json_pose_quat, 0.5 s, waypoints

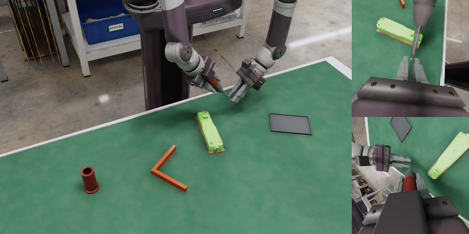R 394 -76 945, -3 62 -78, 42 -70 -58, 32. L 394 20 849, 1 -63 -77, -100 0 0, 16. Base. Camera 1167 -604 1682, -64 32 -69, 44 90 1
{"right": {"position": [0.394, -0.076, 0.945], "rotation": [0.327, -0.921, -0.205, -0.056], "gripper": 0.032}, "left": {"position": [0.394, 0.020, 0.849], "rotation": [0.236, 0.667, -0.665, 0.239], "gripper": 0.016}, "base": [0.000, 0.000, 0.000]}

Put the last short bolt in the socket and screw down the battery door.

{"right": {"position": [0.394, -0.076, 0.946], "rotation": [0.327, -0.921, -0.205, -0.057], "gripper": 0.022}, "left": {"position": [0.393, 0.029, 0.860]}}
